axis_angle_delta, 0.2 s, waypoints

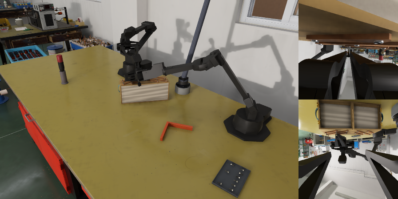R 197 -277 222, 35 88 -32, -93 37 -2, 66. L 304 -149 150, -21 -90 -39, 97 -23 -1, 6. Camera 1002 781 664, -58 -64 -50, -74 67 1

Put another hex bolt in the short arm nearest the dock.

right position: 0.0 0.0 0.0; rotation: 0.49 0.65 0.58 0.1
left position: 0.0 0.0 -0.3; rotation: -0.80 0.56 -0.20 0.1; gripper: 0.0
